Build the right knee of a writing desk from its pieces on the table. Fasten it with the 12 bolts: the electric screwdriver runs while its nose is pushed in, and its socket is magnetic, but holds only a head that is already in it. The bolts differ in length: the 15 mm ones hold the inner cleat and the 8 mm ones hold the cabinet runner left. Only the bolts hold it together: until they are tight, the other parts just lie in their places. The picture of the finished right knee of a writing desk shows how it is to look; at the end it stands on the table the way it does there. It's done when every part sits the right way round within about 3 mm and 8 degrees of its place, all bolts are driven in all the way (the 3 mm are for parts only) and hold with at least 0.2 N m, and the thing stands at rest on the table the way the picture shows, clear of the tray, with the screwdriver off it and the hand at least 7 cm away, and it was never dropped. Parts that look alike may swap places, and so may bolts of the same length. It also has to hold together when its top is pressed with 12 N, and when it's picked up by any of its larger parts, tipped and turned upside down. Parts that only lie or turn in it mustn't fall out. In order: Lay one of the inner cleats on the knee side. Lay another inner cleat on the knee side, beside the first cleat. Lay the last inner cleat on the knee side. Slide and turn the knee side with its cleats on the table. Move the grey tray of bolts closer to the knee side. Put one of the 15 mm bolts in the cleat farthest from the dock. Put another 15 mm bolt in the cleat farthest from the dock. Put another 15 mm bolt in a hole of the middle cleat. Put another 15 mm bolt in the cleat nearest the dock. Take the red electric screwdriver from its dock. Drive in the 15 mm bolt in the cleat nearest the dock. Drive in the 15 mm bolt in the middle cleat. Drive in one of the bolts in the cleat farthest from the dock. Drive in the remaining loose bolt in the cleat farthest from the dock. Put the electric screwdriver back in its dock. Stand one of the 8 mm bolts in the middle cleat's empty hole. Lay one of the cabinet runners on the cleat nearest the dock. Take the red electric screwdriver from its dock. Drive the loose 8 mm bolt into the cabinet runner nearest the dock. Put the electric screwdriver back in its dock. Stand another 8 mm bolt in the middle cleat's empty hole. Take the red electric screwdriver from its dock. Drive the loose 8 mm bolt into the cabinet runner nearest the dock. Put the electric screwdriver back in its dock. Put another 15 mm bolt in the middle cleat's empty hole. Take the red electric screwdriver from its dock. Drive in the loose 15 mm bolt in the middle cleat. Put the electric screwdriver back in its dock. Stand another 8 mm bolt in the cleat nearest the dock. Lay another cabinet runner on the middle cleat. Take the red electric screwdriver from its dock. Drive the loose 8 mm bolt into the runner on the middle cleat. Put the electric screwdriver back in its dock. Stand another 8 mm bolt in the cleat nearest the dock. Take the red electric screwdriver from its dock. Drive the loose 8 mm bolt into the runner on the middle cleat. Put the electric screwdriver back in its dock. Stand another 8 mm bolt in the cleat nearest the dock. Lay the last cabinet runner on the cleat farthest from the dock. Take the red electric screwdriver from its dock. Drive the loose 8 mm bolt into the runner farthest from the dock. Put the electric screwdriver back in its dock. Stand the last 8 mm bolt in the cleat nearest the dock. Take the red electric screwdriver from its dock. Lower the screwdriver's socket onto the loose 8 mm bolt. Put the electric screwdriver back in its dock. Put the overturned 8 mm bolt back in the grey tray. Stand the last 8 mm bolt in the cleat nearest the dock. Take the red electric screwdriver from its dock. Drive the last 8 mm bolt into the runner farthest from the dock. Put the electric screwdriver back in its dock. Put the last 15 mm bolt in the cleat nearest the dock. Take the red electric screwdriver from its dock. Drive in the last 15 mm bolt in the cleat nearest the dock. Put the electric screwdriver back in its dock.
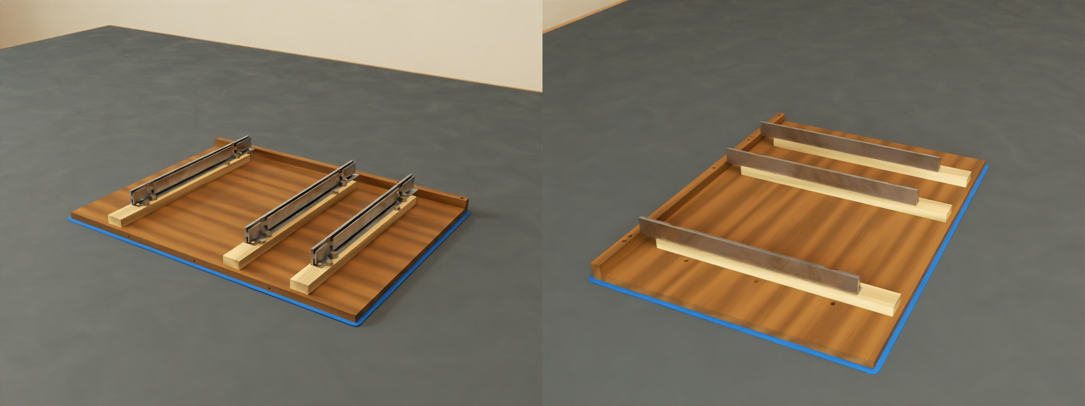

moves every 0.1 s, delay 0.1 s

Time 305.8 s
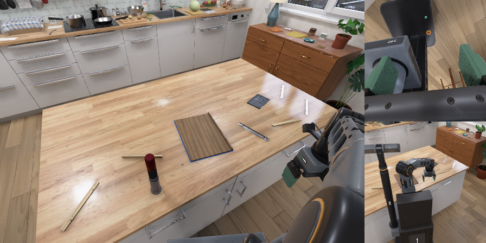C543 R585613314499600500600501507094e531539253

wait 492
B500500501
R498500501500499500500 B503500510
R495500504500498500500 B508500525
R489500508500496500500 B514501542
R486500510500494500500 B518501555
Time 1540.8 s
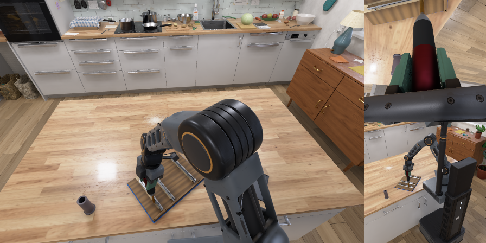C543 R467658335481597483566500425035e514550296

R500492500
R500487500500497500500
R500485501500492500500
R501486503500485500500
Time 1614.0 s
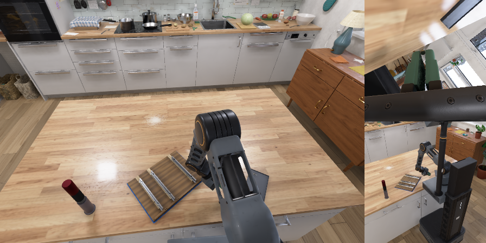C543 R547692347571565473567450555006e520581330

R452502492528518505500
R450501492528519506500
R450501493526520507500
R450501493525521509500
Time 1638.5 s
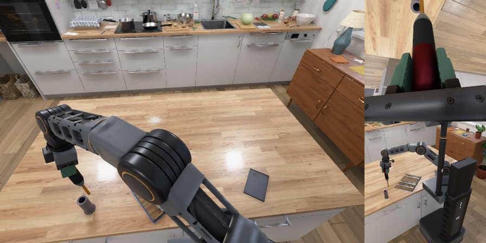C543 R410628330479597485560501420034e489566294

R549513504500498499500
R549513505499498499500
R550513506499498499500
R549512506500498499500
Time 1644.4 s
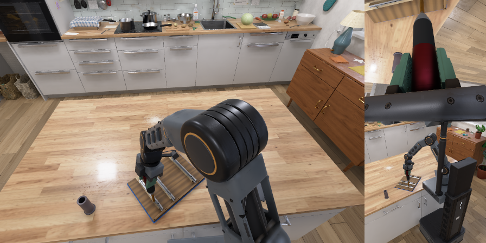C543 R467655335481597483566500425034e515549295

R500503499
R500501499
hold
hold
hold
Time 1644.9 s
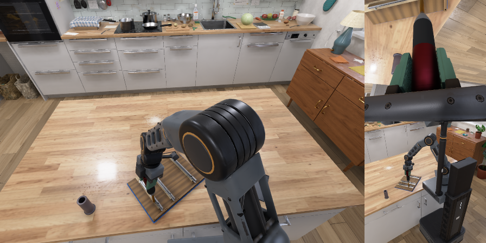C543 R467657335481597483566500425034e514550295

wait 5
R500499500
R500500500
hold
R500500500
R500500500
R500500500
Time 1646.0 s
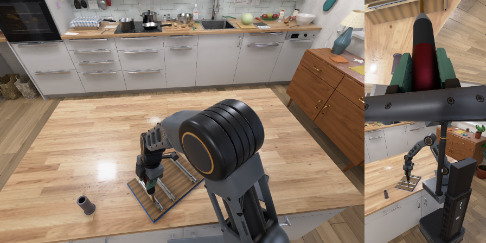C543 R467657335481597483566500425034e514550296

R500500500
hold
R499500500
R500500500
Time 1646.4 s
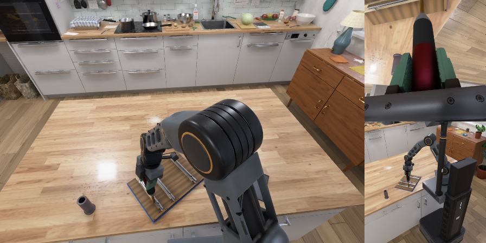C543 R467658335481597483566500425034e514550296

hold
R501500501500500501500
hold
hold
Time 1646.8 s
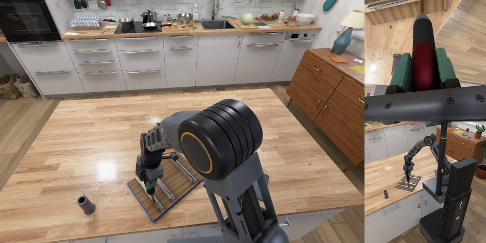C543 R467658335481597483566500425034e514550296

hold
hold
hold
hold
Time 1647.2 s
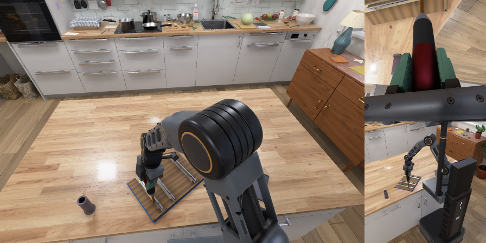C543 R467658335481597483566500425034e514550296

hold
hold
hold
R499497500
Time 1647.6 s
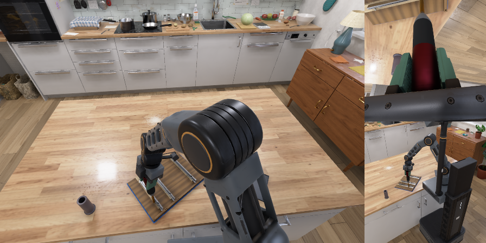C543 R467658335481597483566500425034e514550296

R499492499
R499484500
R500478502
R505481513
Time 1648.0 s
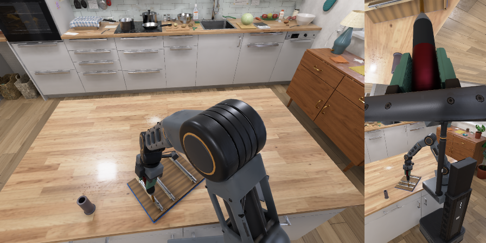C543 R467655335481597483566500425034e515549294

R511491529
R516499541
R518501547
R519500547
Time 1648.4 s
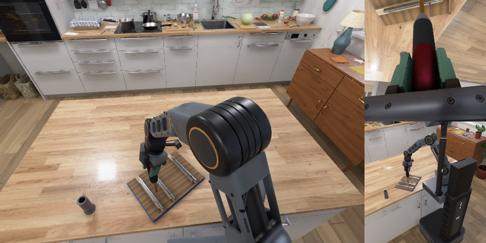C543 R470650344480597483566500425034e517550298

R520500548
R520499548
R520498548
R520499548
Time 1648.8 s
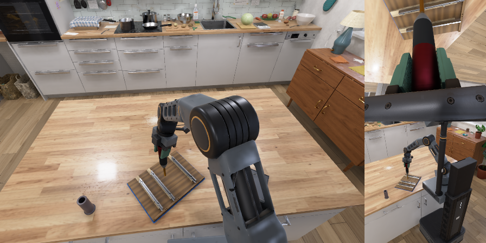C543 R479651367480597483566500425034e518558310

R518500545
R514503537
R508506525
R503508513
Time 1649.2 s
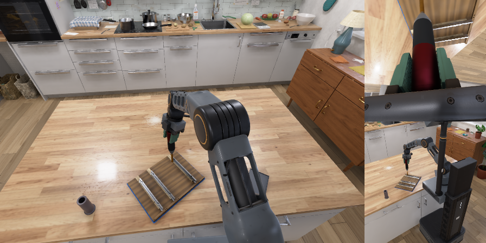C543 R487651386480597483566500425034e520568321

R500507505
R500504501
hold
hold
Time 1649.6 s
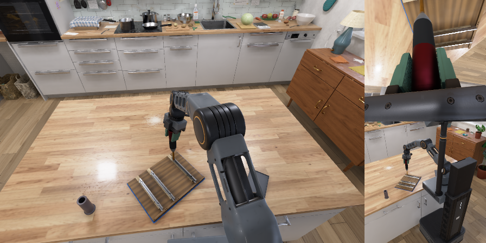C543 R487655390480597483566501425034e520572324

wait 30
R501499500
R501500500
R500501501
R500501501
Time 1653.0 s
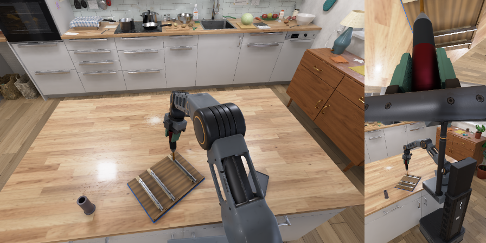C543 R488655390480597483566501425034e520572324

hold
R501499500
R501500500
R500500501
R500500501
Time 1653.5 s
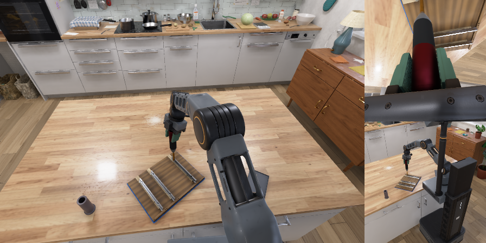C543 R488656390480597483566501425034e520572325

hold
R501500500
hold
R500499500
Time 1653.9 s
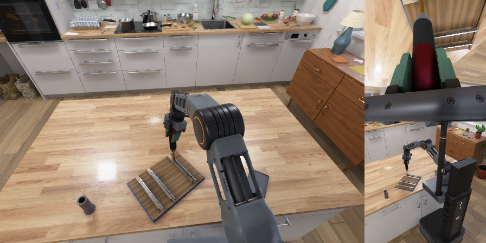C543 R488656390480597483566501425034e520573325

R499499500
hold
R500500500
R501499499
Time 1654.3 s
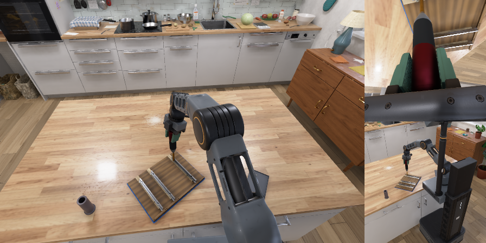C543 R487656390480597483566500425034e520573325

hold
hold
R500500500
hold
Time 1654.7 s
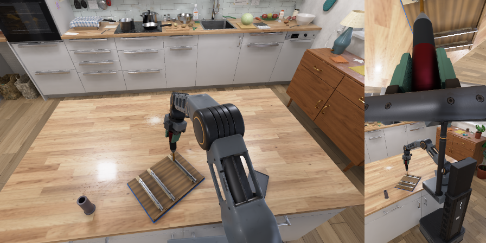C543 R488657390480597483566501425034e520573325

R500500499
hold
R500500499
hold
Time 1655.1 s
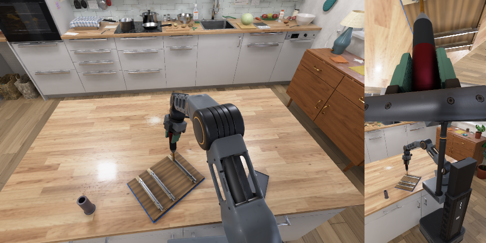C543 R487657390480597484566501425034e520573325

R500499500
hold
hold
hold
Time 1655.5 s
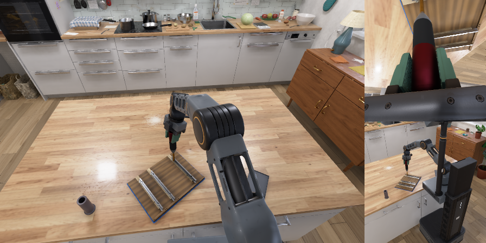C543 R487657390480597484566501425034e520573325

hold
hold
hold
hold
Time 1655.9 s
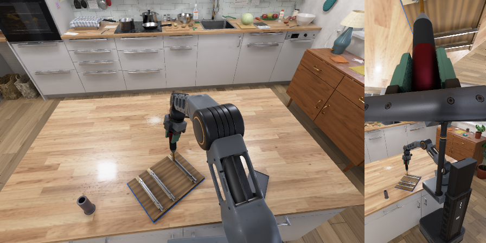C543 R487657390480597484566501425034e520573325

hold
hold
hold
hold
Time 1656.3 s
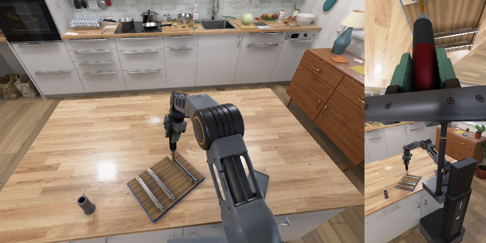C543 R487657390480597484566501425034e520573325

hold
hold
hold
hold
